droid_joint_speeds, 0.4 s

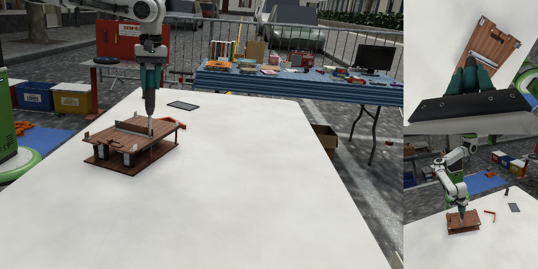R joints 77 81 -95 76 -98 83 69, 776 -320 1018, 0 0 -100, -93 -37 0, 32. Torso joints 548. Base. Camera 1051 -1332 1266, -9 93 -36, 99 13 7

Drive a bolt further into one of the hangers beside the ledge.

[0.00, 0.01, 0.00, 0.01, 0.01, 0.01, 0.00, 1.00, 0.000, 0.000, 0.000, 0.000]
